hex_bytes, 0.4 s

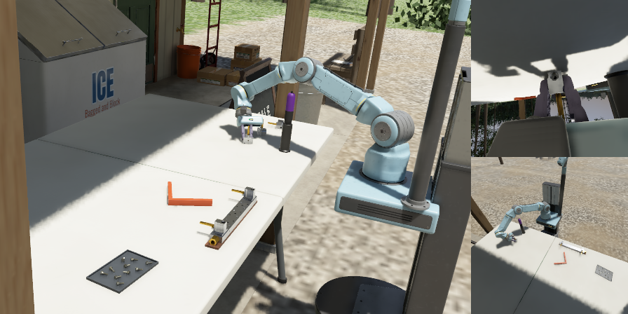R 98 698 2050, 12 78 -61, 98 0 19, 20. Base. Camera 720, 3 36 93, 100 -9 0

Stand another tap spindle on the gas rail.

7F18037EC800800800FFF800800800
